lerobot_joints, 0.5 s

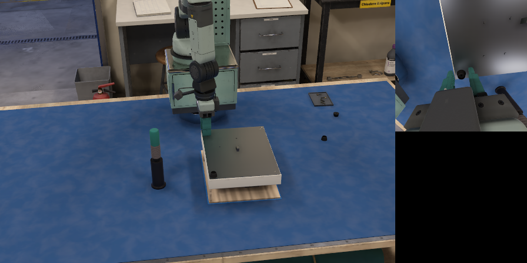R joints 1 37 3 140 -28 4 -62, 305 -20 104, 0 1 -100, 100 2 0, 35. Camera 1823 -196 1024, -85 8 -52, 11 99 -3
{"j1.pos": 1.2, "j2.pos": 37.1, "j3.pos": 3.2, "j4.pos": 139.8, "j5.pos": -28.3, "j6.pos": 3.5, "j7.pos": -62.1, "grip.pos": 38}

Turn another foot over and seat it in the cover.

{"j1.pos": 2.2, "j2.pos": 35.0, "j3.pos": 5.1, "j4.pos": 139.8, "j5.pos": -27.1, "j6.pos": 6.0, "j7.pos": -61.3, "grip.pos": 32}
